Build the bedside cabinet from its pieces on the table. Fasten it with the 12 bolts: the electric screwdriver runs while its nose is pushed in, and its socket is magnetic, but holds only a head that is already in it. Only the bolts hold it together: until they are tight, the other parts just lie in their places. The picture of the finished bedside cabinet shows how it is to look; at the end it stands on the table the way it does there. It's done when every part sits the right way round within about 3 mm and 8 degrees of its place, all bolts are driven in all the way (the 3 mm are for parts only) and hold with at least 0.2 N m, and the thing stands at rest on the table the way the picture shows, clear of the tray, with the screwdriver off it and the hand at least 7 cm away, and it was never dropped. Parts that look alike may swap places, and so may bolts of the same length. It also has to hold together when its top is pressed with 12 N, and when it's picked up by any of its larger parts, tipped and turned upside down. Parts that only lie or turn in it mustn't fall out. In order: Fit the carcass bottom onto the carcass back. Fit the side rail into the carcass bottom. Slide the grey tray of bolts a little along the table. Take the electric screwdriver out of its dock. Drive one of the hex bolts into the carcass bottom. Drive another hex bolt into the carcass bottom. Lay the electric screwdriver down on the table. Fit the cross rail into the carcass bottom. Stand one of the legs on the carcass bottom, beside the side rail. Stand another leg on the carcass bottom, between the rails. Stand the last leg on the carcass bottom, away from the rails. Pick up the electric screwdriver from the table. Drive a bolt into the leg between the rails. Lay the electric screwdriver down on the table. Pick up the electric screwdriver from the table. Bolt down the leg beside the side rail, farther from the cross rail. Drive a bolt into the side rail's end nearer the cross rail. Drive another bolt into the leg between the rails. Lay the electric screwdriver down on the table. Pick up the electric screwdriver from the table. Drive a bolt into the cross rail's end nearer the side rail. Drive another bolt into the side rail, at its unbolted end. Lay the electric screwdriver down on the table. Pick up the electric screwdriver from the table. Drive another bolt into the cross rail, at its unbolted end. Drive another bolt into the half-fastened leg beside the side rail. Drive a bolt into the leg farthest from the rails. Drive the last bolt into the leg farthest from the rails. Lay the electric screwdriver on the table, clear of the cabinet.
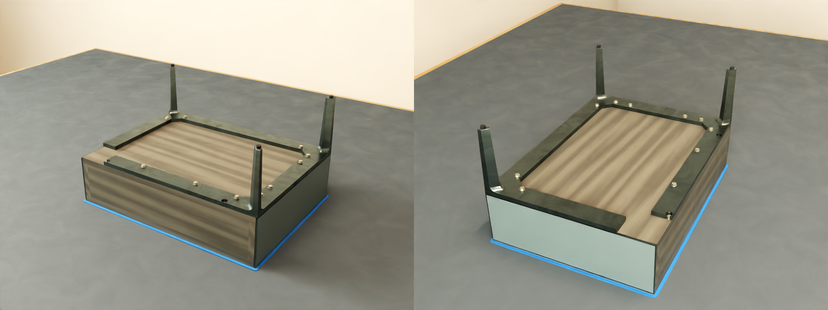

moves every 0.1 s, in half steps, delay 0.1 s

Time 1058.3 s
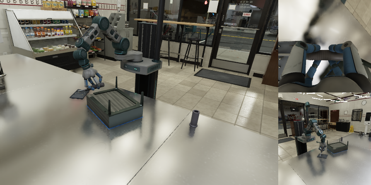C525 R428635565535593513564486425042t500469656i531500655m500530655r470500655e433526601

Rm504466481
Rm504466481
Rm504466481
Rm504467481
Rm504467481
Rm504466481
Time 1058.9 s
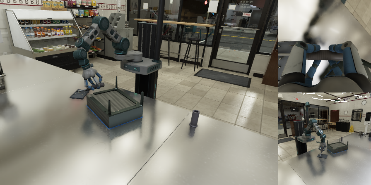C525 R428635565535593513564486425042t500469656i531500655m500530655r470500655e433526601

Rm504466481
Rm504467481
R499498503m504467481
Rm504467481
R499498503493502499500m504467481
R499498503487506500500m504467481
R498498505483506502500m504466481
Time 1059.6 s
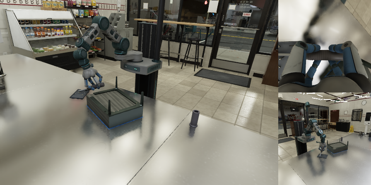C525 R428635565535593509563484424042t500469656i531500655m500530655r470500655e433524603

R499498503481506503500m504467481
R499498503480508501500m504467481
R499498503482508500500m504467481
R499498503489504501500m504467481
R498498501496502500500m504467481
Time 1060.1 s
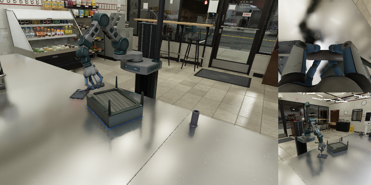C525 R428635565534594493560473424042t500469656i531500655m500530655r470500655e432520609

Rm504467481
Rm504467481
Rm504467481
Rm504467481
Rm504467481
Rm504467481
Rm504467481
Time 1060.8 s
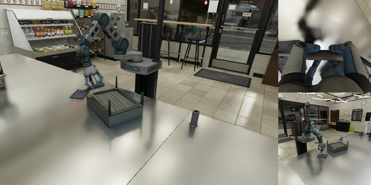C525 R428635565533594491559472424042t500469656i531500655m500530655r470500655e432520609

Rm504467481
Rm504467481
Rm504467481
Rm504467481
Rm504467481
R499500503500502500500m504467481
R500500504494504501500m504467481
R500500504487506500500m504467481
R500498504482506500500m504467481
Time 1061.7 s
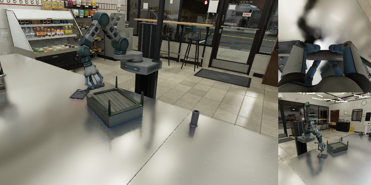C525 R428635566533594488558470424042t500469656i531500655m500530655r470500655e432519610

R499498503480508501500m504467481
R501498502483508502500m504467481r531500482
R501498502483506502500m504467481
R501498502488504499500m504467481
Rm504467481
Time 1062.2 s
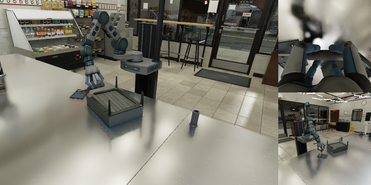C525 R428635566530591471554459426042t500469656i531500655m500530655r470500655e431517616

Rm504467481
Rm504467481
Rm504467481
Rm504467481
Rm504467481
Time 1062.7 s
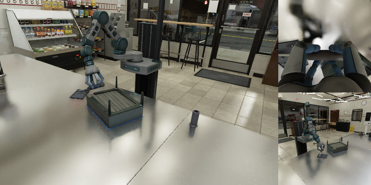C525 R428635566530591471553458426042t500469656i531500655m500530655r470500655e430517617

Rm504467481
Rm504467481
Rm504467481
Rm504467481
Rm504467481
Rm504467481
Rm504467481
R499500498498498501500m504467481
R499500498494500501500m504467481
R498500501487504500500m504467481
R499498503482506500500m504467481
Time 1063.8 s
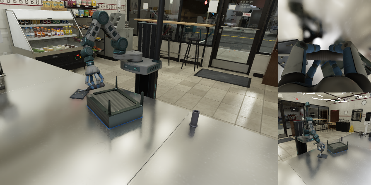C525 R428635565530590468554456428042t500469655i531500655m500530655r470500655e430517617

R499498503480508501500m504467481
R499498503482508500500m504467481
R499498503483506502500m504467481
R499498503489504501500m504467481
Rm504467482
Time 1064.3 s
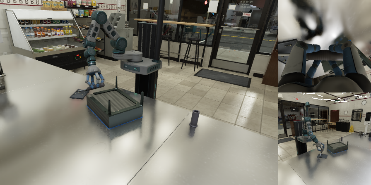C525 R428635566526584451550445433041t500469656i531500655m500530655r470500655e426517622

Rm504467482
Rm504467482
Rm504467482
Rm504467482
Rm504467482
Rm504467482
Rm504467482
Rm504467482
Rm504467482
Rm504467482
Rm504467482
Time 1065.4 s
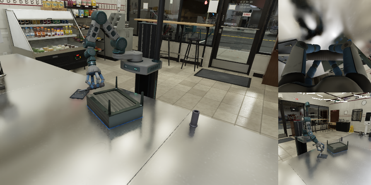C525 R428635566526583451550445433041t500469656i531500655m500530655r470500655e426517622

Rm504467482
Rm504467482
Rm504467482
R498500501497500499500m504467482
R498500501491502500500m505467482r531500483
R498500501485504501500t501520491m505467482
R499500503483506502500t501520491m505467481
R499500503483508502500t501520491m505467481
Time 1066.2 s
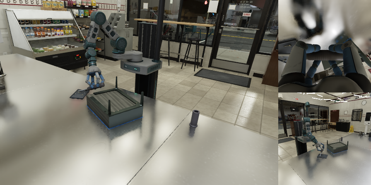C525 R428635565525580445549441436041t500469655i531500655m500530655r471500655e424518623

R499500503482508500500t501520491m505467482
R499500503482506500500t501520491m505467482
Rt501520491m505467482
Rt501520491m505467481
Rt501520491m505467481
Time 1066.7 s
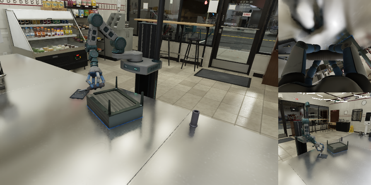C525 R428635566521572434547434442041t500469655i531500655m500530655r471500655e418522626

Rt501520491m505467482
Rt501520491m505467482
Rt501520491m505467482
Rt501520491m505467481
Rt501520491m505467481
Rt501520491m505467482
Rt501520491m505467482
Rt501520491m505467482
Rt501520491m505467481
Rt501520491m505467481
Rt501520491m505467481
Rt501520491m505467482
Rt501520491m505467482
R500498500504498500500t501520491m505467481
R500500500511494499500t501520491m505467481
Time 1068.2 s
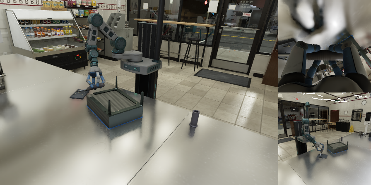C525 R428635566521573435547434441041t500469655i531500655m500530655r471500655e418521625

R500500500515494499500t501520491m505467482
R500498500517494498500t501520491m505467482
R500498500517494498500t501520491m505467482
R500498500517494498500t501520491m505467481
R500498500517494498500t501520491m505467481
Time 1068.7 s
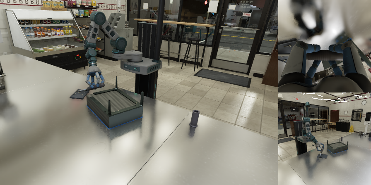C525 R428635566525582448550443435041t500469655i531500655m500530655r471500655e424518623

R500498500517494498500t501520491m505467482
R500498500511496499500t501520491m505467482
Rt501520491m505467482
Rt501520491m505467482
Rt501520491m505467482
Rt501520491m505467482
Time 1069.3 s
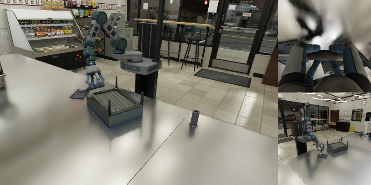C525 R428635566527585455551448432041t500469655i531500655m500530655r471500655e427517621

Rt501520491m505467482
R500498500t501520491m505467482
Rt501520491m505467482
Rt501520491m505467482
Rt501520491m505467482
Rt501520491m505467482
Rt501520491m505467482
Rt501520491m505467482
Rt501520491m505467482r530500483
R501500497t501520491m505467482
R500500496503498501500t501520491m505467482
R499498498509496500500t501520491m505467481
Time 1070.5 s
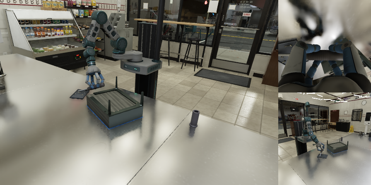C525 R428635565527586456551449431041t500469655i531500655m500530655r470500655e427517620

R499496498514494497500t501520491m505467481
R499498498517494498500t501520491m505467482
R499498498517494498500t501520491m505467482
R501498497515494499500t501520491m505467482
R502498499515494499500t501520491m505467481
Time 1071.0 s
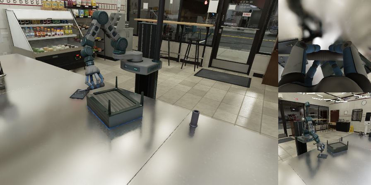C525 R428635565530590469554457428041t500469655i531500655m500529655r470500655e429517617

R502496499517494498500t501520491m505467482
R499496498515494499500t501520491m505467482
Rt501520491m505467482
Rt501520491m505467482
Rt501520491m505467482
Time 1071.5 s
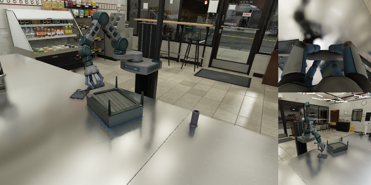C525 R428635565532593480557464426041t500469655i530500655m500529655r470500655e431518613

Rt501520491m505467482
Rt501520491m505467482
Rt501520491m505467482
Rt501520491m505467482
Rt501520491m505467482
Rt501520491m505467482
Rt501520491m505467482
Rt501520491m505467482
Rt501520491m505467482
Rt501520491m505467482
R502496499t501520491m505467482
R504494498500502500500t501520491m505467482
R507490496t501520491m505467482
R510486497501502502500t501520491m505467482
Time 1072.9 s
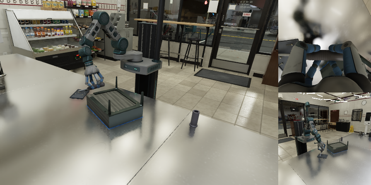C525 R429634565532593480556464425041t500469655i530500655m500529655r470500655e431517613

R513482500500500504500t501520491m505467482
R519482502500500504500t501520491m505467482
R520486499500500504500t501520491m505467482
R521490496t501520491m505467482
R516492496501500502500t501520491m505467482
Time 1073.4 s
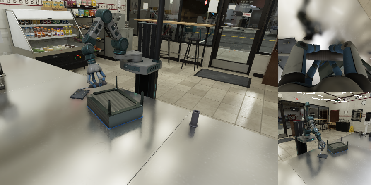C525 R433631565529594480557466425041t500469655i530500655m500529655r470500655e436514615

R511494499502500504500t501520491m505467482
Rt501520491m505467482
Rt501520491m505467482
R500498500t501520491m505467482
Rt501520491m505467482
Rt501520491m505467482
Rt501520491m505467482
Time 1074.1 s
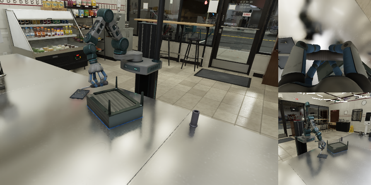C525 R435630564528594481557468425041t500469655i530500655m500529655r470500655e439513614

Rt501520491m505467482
Rt501520491m505467482
R500498500498500501500t501520491m505467482
Rt501520491m505467482
Rt501520491m505467482
Rt501520491m505467482
Rt501520491m505467482
Rt501520491m505467482
Rt501520491m505467482
Rt501520491m505467482
Rt501520491m505467482
Rt501520491m505467482
Rt501520491m505467482
Rt501520491m505467482
Rt501520491m505467482
Rt501520491m505468482
Rt501520491m505468482
Rt501520491m505467482
Rt501520491m505467482
Rt501520491m505468482
Rt501520491m505468482
Rt501520491m505468482
Rt501520491m505468482
Rt501520491m505468482r530499484
Rt501520491m505468482r530499484
Rt501520491m505468482r530499484
Rt501520491m505468482
Rt501520491m505468482
Rt501520491m505468482
R497498504503496501500t501520491m505468482
R496496506503492501500t501520491m505468482
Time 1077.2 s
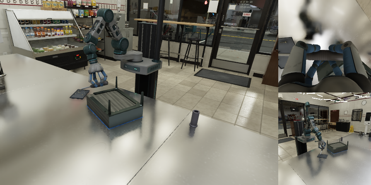C525 R435630564528594480558467425041t500469655i530500655m500529655r470500655e439513614

R494496510505486502500t501520491m505468482
R490496516507478501500t501520491m505468482r530499484
R486496521510470502500t501520491m505468482r530499484
R481496525510466502500t501520491m505468482r530499484
R482496527512464501500t501520491m505468482r530499484
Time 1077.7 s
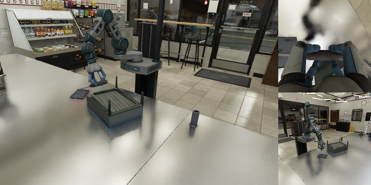C525 R433630568529595490570472434041t500469655i530500655m500529655r470500655e438514614

R484498526513462498500t501520491m505468482r530499484
R485502523511464499500t501520491m505468482r530499484
R487504522509470500500t501520491m505468482r530499484
R488506517508478498500t501520491m505468482r530499484
R492508511506484499500t501520491m505468482r530499484
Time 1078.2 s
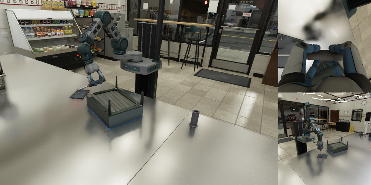C525 R428630576531595510588476459041t500469655i530500655m500529655r470500655e435517611

R496508504t501520491m505468482r530499484
R499506503500496500500t501520491m505468482r530499484
Rt501520491m505468482r530499484
Rt501520491m505468482r530499484
R500498500t501520491m506468482r530499484
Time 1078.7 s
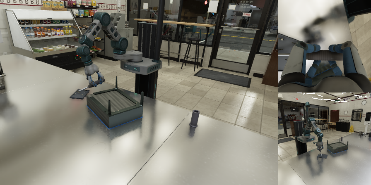C525 R427632577531594514590476464041t500469655i530500655m500529655r470500655e434519609

Rt501520491m506468482r530499484
Rt501520491m506468482r530499484
Rt501520491m506468482r530499484
Rt501520491m506468482r530499484
Rt501520491m506468482r530499484
Rt501520491m506468482r530499484
Rt501520491m506468482r530499484
Rt501520491m506468482r530499484
Rt501520491m506468482r530499484
Rt501520491m506468482r530499484
Rt501520491m506468482r530499484
Rt501520491m506468482r530499484
Rt501520491m506468482r530499484
Rt501520491m506468482r530499484
Rt501520491m506468482r530499484
Rt501520491m506468482r530499484
Rt501520491m506468482r530499484
R487498493502500499500t501520491i468499483m506468482r530499484
R460496482504500494500t501520491i468499483m506468482r530499484
R452500479504498491500t501520491i468499483m506468482r530499484
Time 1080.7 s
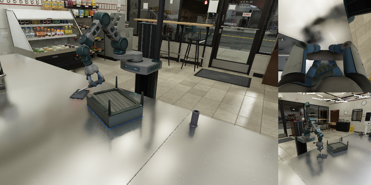C525 R425632576532594515590475464041t500469655i530500655m500529655r470500655e431521608

R470508488t501520491i468499483m506468482r530499484
R497512490499504498500t501520491i468499483m506468482r530499484
R511506481498516501500t501520491i468499483m506468482r530499484
R513502471500522500500t501520491m506468482r530499484
R514500469500524500500t501520491i468499482m506468482r530499484
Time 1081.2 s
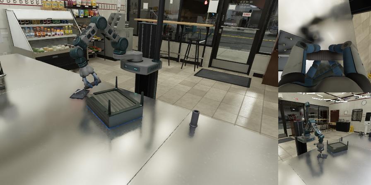C525 R421634572535592514587473460041t500469655i530500655m500530655r471500655e428526606

R514498469500526500500t501520491i468499482m506468482r530499484
R513496467500526500500t501520491i468499482m506468482r530499484
R510496466499524498500t501520491i468499483m506468482r530499484
R507498465499524498500t501520491i468499483m506468482r530499484
R504498467499526498500t501520491i468499483m506468482r530499484
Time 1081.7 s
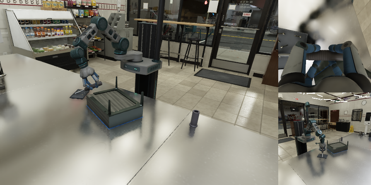C525 R424634563537593506576473441041t500469655i530500655m500529655r470500655e429527603

R504498467500526500500t501520491m506468482r530499484
R503498470500522500500t501520491m506468482r530499484
R502498472500518500500t501520491m506468482r530499484
R498498479500514500500t501520491m506468482r530499484
R500500487t501520491m506468482r530499484
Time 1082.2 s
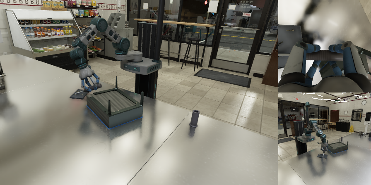C525 R425634553538593498560474425041t500469655i530500655m500529655r470500655e430529600

R501500493t501520491m506468482r530499484
Rm506468482r530499484
R502498499m506468482r530499484
R501494502m506468482r530499484
R505490502m506468482r530499484
